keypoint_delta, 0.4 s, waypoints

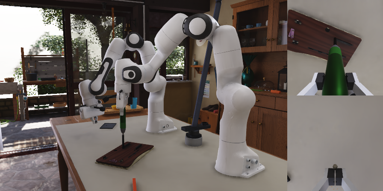R -330 397 1608, 27 94 -19, -50 -3 -87, 2. L -116 269 1297, -3 100 0, 7 1 100, 33. Camera 487, 0 14 99, 100 1 0

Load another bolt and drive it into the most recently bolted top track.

R492515356543471462547471470 L500499500498501467502501533
